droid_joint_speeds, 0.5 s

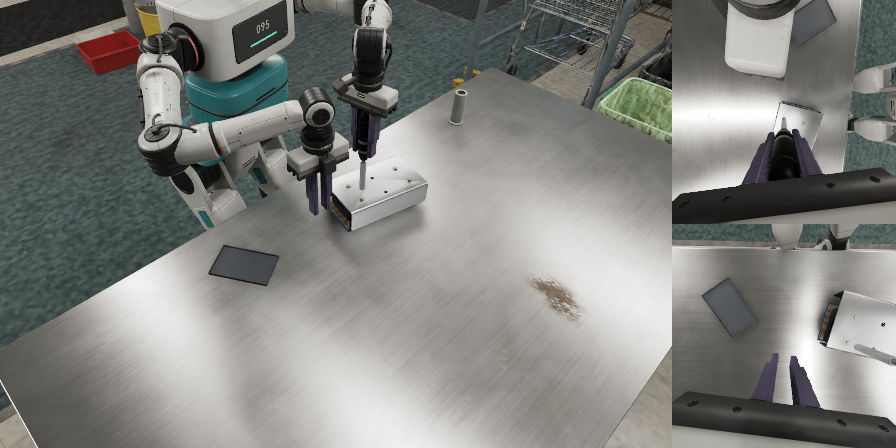R joints 82 46 -73 97 -95 101 70, 485 -234 926, 1 1 -100, 34 94 1, 21. L joints 99 -8 -83 54 94 -100 -30, 502 -76 998, 0 0 -100, -100 5 0, 30. Torso joints 331. Base. Camera 1008 -952 1745, -39 59 -70, 83 56 1

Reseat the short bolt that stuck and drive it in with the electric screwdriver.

[0.00, 0.00, 0.00, 0.00, 0.00, 0.00, 0.00, 0.84, -0.12, 0.03, -0.04, 0.08, -0.07, 0.09, 0.03, 0.89, 0.000, 0.000, 0.000, 0.000]
